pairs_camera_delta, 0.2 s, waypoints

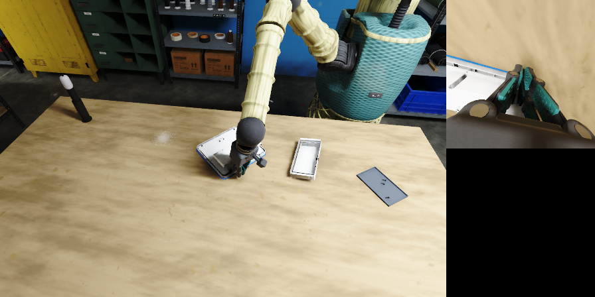R 57 77 905, -10 55 83, -80 44 -40, 6. Base. Camera 750, -1 -68 -73

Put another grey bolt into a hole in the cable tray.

position x=-1 y=+0 z=+2 rotation rx=+0.0 ry=+0.0 rz=+0.0 grip=-6 | base forward=+0 left=+0 turn_left=+0.0
